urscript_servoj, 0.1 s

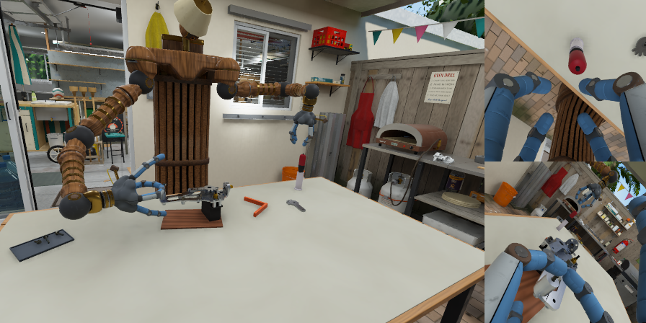R joints 49 55 -88 58 147 -99 -16, 639 -174 172, -37 93 1, 93 37 0, 0, tips 0 -10 162, 118 0 176, -1 10 163, -119 0 176. L joints 104 94 -90 120 96 -96 -160, 386 612 295, -14 0 -99, 99 8 -14, 61, tips 0 40 179, 41 0 179, 0 -40 179, -41 0 179. Torso joints 340. Base. Camera 1549 -221 540, -89 36 -27, 36 93 7
servoj([0.8558, 0.9670, -1.5393, 1.0204, 2.5680, -1.7196, -0.2827]) # right
rq_move(255) # right
set_thumb([0.000, -0.010, 0.162]) # right
set_index([0.118, 0.000, 0.176]) # right
set_middle([-0.001, 0.010, 0.163]) # right
set_ring([-0.119, 0.000, 0.176]) # right
servoj([1.8144, 1.6348, -1.5674, 2.0923, 1.6670, -1.6724, -2.7857]) # left
rq_move(176) # left
set_thumb([0.000, 0.040, 0.179]) # left
set_index([0.041, 0.000, 0.179]) # left
set_middle([0.000, -0.040, 0.179]) # left
set_ring([-0.041, 0.000, 0.179]) # left
set_torso([0.340])
set_base([0.000, 0.000, 0.0000])

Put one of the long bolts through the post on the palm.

servoj([0.8457, 0.9604, -1.5325, 0.9952, 2.5757, -1.7377, -0.2921]) # right
rq_move(250) # right
set_thumb([0.000, -0.012, 0.162]) # right
set_index([0.124, 0.000, 0.173]) # right
set_middle([-0.001, 0.012, 0.163]) # right
set_ring([-0.124, 0.000, 0.173]) # right
set_index([0.041, 0.000, 0.178]) # left
set_middle([-0.001, -0.040, 0.178]) # left
set_base([0.000, 0.000, -0.0003])
